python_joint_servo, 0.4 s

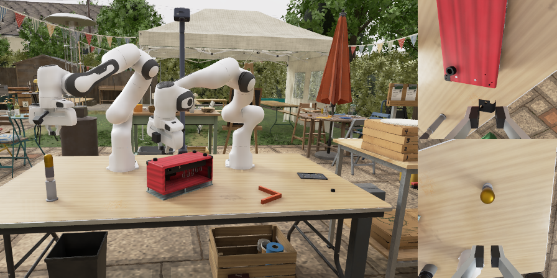R joints -97 -33 64 139 33 62 -42, 450 -581 1051, 0 0 -100, -24 -97 0, 9. L joints 14 37 35 87 -10 70 -181, 543 -107 995, -22 -4 -97, 75 63 -20, 21. Camera 1767 -82 1281, -97 14 -19, 13 99 2
right.servo_j([-1.701, -0.579, 1.109, 2.423, 0.584, 1.085, -0.729])
right.gripper.move(0.009)
left.servo_j([0.248, 0.638, 0.611, 1.511, -0.179, 1.229, -3.167])
left.gripper.move(0.021)

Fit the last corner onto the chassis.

right.servo_j([-1.702, -0.577, 1.110, 2.422, 0.583, 1.086, -0.728])
right.gripper.move(0.010)
left.servo_j([0.271, 0.730, 0.606, 1.429, -0.208, 1.232, -3.230])
left.gripper.move(0.019)
